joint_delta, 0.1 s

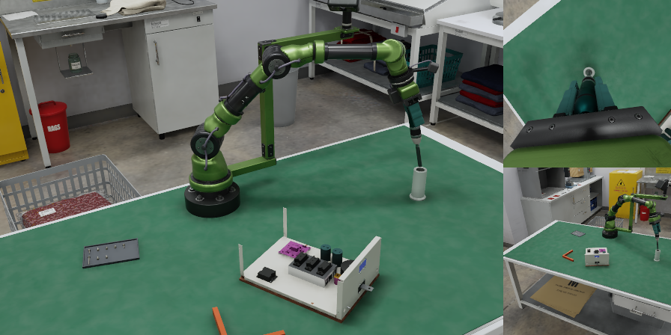R joints -54 36 11 57 -26 77 153, 288 525 263, 14 36 -92, 93 -37 0, 31. Camera 1417 -569 905, -79 40 -46, 47 88 -4

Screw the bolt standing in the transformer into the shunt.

R500500499497498505498469
